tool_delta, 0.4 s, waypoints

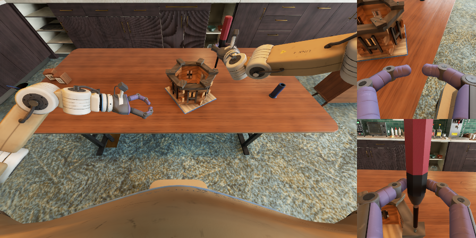R 209 269 622, -1 12 99, 100 2 1, 23, tips 0 -20 145, 0 19 146. L -112 376 327, 79 50 35, 41 0 -91, 15, tips 0 16 130, 0 -15 130. Base. Head 0 55. Camera 592, 0 82 57, 100 0 0

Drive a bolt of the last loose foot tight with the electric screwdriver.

R502500500500500500485t500526488i500463480 L501500500500500500500i500500500 B500500500 E500500
